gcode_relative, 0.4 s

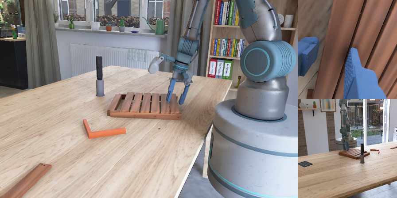R 396 -165 49, 23 9 -97, 90 35 24, 42. Base. Camera 63 860 405, 37 -87 -32, -91 -40 3

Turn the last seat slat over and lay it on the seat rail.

G91 G1 X3.7 Y22.7 Z30.1 A-1.3 B0.2 C5.4 S49.7
